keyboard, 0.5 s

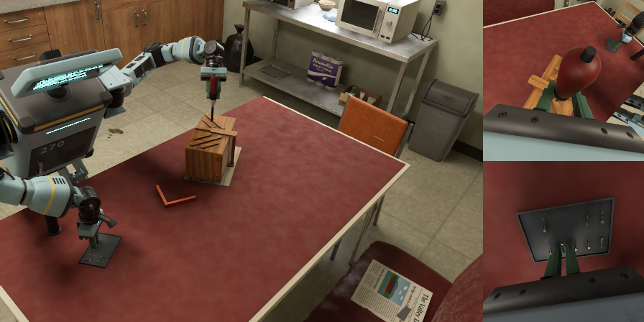R -426 1159 1029, 0 100 0, -8 0 -100, 10. L -50 843 1617, 5 70 -71, -100 0 -7, 33. Base. Camera 1174, 5 59 81, 100 -8 0

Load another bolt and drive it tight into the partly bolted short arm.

L> d2 f5 w1 x10
